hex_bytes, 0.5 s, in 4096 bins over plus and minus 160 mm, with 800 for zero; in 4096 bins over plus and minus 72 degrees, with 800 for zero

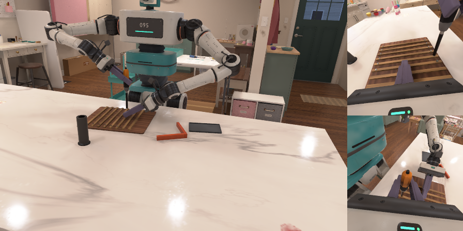R -212 330 1287, 79 62 3, 3 0 -100, 27. L -212 464 1171, -84 53 12, 14 0 99, 0. Base. Camera 495, 1 37 93, 100 -4 0

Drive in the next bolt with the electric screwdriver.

800800800800800800FFF800800800800800800FFF800800800
